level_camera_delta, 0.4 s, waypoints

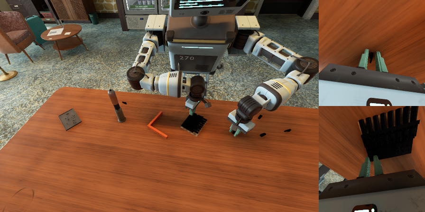R 158 686 557, 0 100 1, -62 1 -79, 12. L 360 704 425, 0 100 0, -53 0 85, 20. Base. Camera 717, -4 74 67, 100 5 0

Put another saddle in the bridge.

R500501500500500500515 L500500500500500500496 B500500500
